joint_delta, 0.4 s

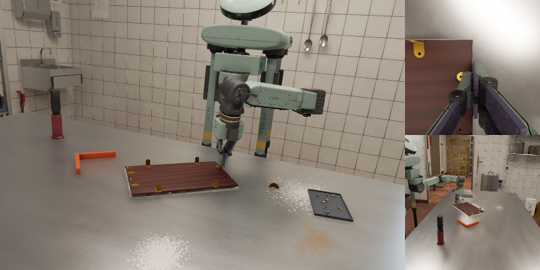R joints -72 95 81 115 72 97 96, 622 82 39, -13 -11 -99, -63 78 0, 0. Torso joints 543. Base. Camera 1533 310 403, -91 -30 -29, -34 94 8

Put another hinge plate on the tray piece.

R500503501505510496498501 B500500500
